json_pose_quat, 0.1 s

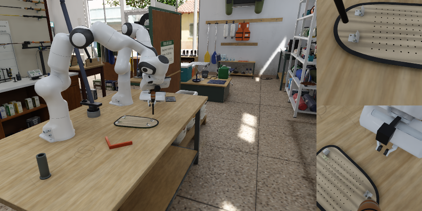R 497 59 236, -45 38 -81, 66 75 -2, 33. L 415 186 81, 17 -66 -73, -97 -25 0, 14. Camera 1134 -1220 605, -40 86 -32, 91 42 -2
{"right": {"position": [0.497, 0.059, 0.236], "rotation": [0.295, -0.340, -0.887, -0.101], "gripper": 0.033}, "left": {"position": [0.415, 0.186, 0.081], "rotation": [0.225, 0.735, -0.570, 0.288], "gripper": 0.014}}

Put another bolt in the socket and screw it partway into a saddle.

{"right": {"gripper": 0.023}, "left": {"position": [0.439, 0.236, 0.087], "rotation": [0.218, 0.725, -0.598, 0.261], "gripper": 0.013}}
